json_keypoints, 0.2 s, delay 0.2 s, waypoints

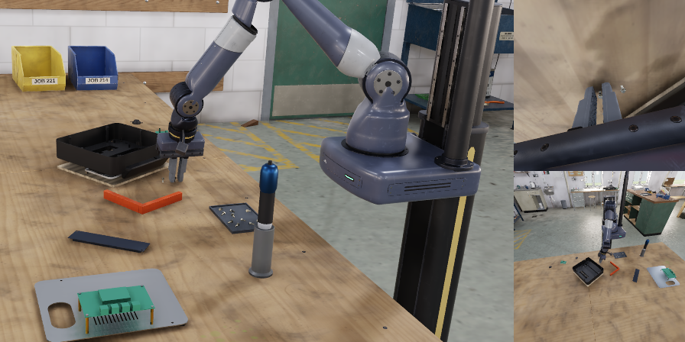R 486 -241 18, 0 -25 -97, 100 0 0, 11. Base. Camera 1024 1420 664, -39 -86 -33, -92 39 8
{"arm": {"points": [485.5, -211.5, 134.0, 470.0, -241.1, 17.7, 501.1, -241.2, 17.7]}, "base": [0.0, 0.0, 0.000]}

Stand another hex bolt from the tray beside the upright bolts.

{"arm": {"points": [486.4, -197.4, 154.3, 462.7, -223.6, 38.4, 496.8, -222.2, 36.2]}, "base": [0.0, 0.6, 0.000]}
